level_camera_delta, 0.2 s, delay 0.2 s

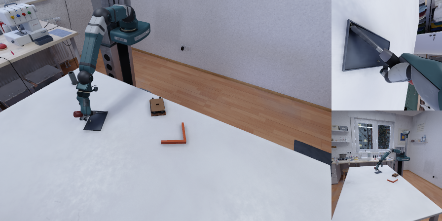R -466 748 663, -57 81 -15, 51 21 -83, 0, tips 35 65 102, 20 40 65, 5 40 64. Base. Camera 780, 1 71 70, 100 -2 0

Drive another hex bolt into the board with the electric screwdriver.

R513499487505488506500t500501500i501509494m500505496 B500500500
